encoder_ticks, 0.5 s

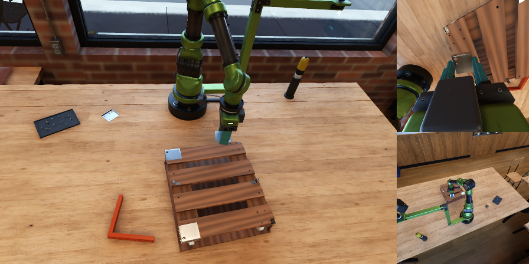R joints 18 3 36 125 -19 61 -80, 290 86 139, 0 0 -100, 99 -13 0, 43. Camera 837 -120 778, -66 14 -74, 12 99 8
2257,2080,2458,3473,1832,2745,1137,43

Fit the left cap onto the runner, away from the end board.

2157,2183,2504,3466,1761,2662,1219,34
